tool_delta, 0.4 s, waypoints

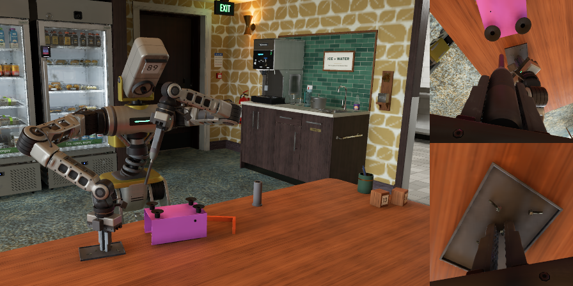R -368 635 1294, 0 100 0, 92 0 -38, 10. L -211 302 1446, -25 95 -18, -5 -20 -98, 32. Base. Camera 1411, 0 20 98, 100 -2 0

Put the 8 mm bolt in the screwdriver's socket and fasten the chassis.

R492500500500500500500 L500500499500500500490
